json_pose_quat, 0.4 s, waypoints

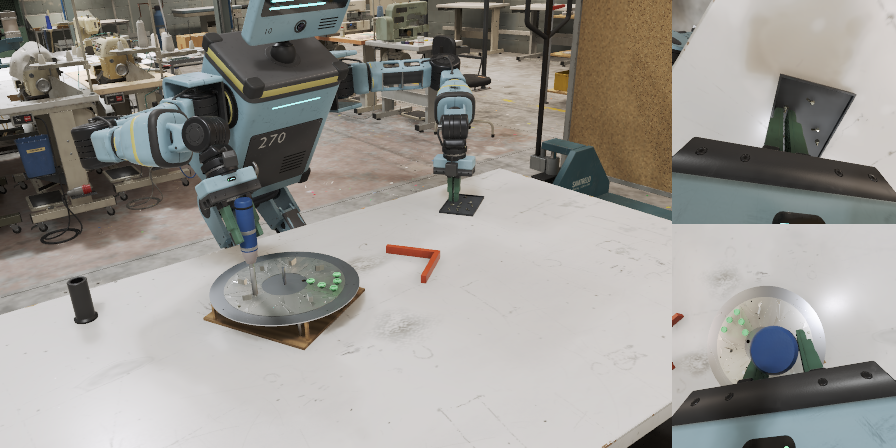R 581 -463 187, 51 0 -86, -1 -100 0, 34. L 489 303 15, 0 0 -100, 91 41 0, 5. Base. Camera 1489 -1026 645, -69 60 -39, 67 74 -6
{"right": {"position": [0.581, -0.463, 0.187], "rotation": [0.002, 0.965, -0.002, 0.262], "gripper": 0.034}, "left": {"position": [0.489, 0.303, 0.015], "rotation": [0.001, 0.542, 0.840, 0.002], "gripper": 0.005}, "base": [0.000, 0.000, 0.000]}

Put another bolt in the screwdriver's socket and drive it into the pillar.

{"right": {"position": [0.582, -0.463, 0.183], "rotation": [0.000, 0.966, -0.002, 0.259], "gripper": 0.000}, "left": {"position": [0.489, 0.307, 0.014], "rotation": [0.001, 0.542, 0.840, 0.003], "gripper": 0.007}}
